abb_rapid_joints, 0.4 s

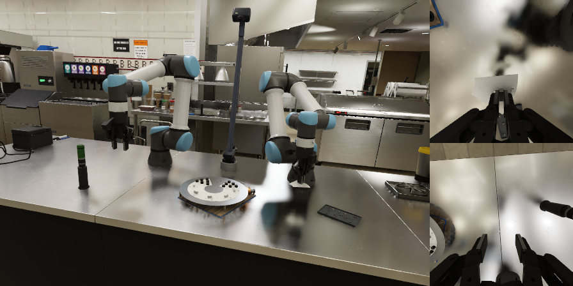R joints -16 -7 115 107 90 -13, 500 -407 226, 0 0 -100, -6 -100 0, 49. L joints -22 -32 148 116 91 28, 320 384 113, -1 2 -100, -76 65 2, 7. Camera 1476 231 532, -95 -21 -25, -23 97 5
T_ROB_R: MoveAbsJ [-16.1,-7.3,114.9,107.5,89.9,-12.5], vmax, fine, tool0;
T_ROB_R: g_MoveTo 48.7;
T_ROB_L: MoveAbsJ [-21.7,-31.8,147.7,116.0,91.1,27.6], vmax, fine, tool0;
T_ROB_L: g_MoveTo 7.0;

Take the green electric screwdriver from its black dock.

T_ROB_R: MoveAbsJ [-26.9,-6.9,110.1,103.1,90.3,-6.3], vmax, fine, tool0;
T_ROB_R: g_MoveTo 55.6;
T_ROB_L: MoveAbsJ [0.4,-25.5,144.6,119.0,90.4,64.6], vmax, fine, tool0;
T_ROB_L: g_MoveTo 6.1;
